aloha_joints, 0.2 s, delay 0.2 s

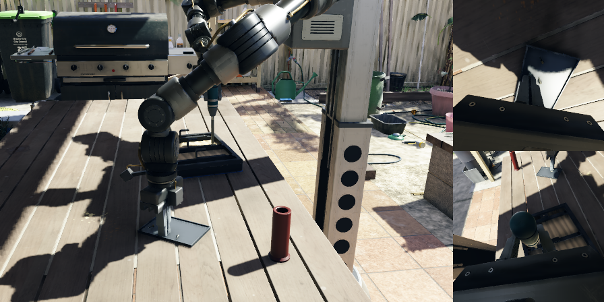R joints 76 28 -112 120 -20 -11 -114, 353 25 216, -11 76 -64, 99 14 -1, 36. L joints 62 50 -102 56 -52 3 -110, 486 546 15, -1 0 -100, -48 -88 0, 2. Torso joints 848. Base. Camera 407 1458 543, -7 -94 -34, -100 7 2
[1.081, 0.876, -1.788, 0.977, -0.906, 0.056, -1.915, 0.02, 1.318, 0.487, -1.953, 2.099, -0.353, -0.187, -1.987, 0.33, 0.848, 0.000, 0.000, 0.000]

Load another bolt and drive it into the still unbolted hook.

[1.109, 0.925, -1.773, 1.076, -0.928, 0.017, -1.886, 0.05, 1.311, 0.487, -1.955, 2.096, -0.350, -0.192, -1.997, 0.24, 0.848, 0.000, 0.000, 0.000]
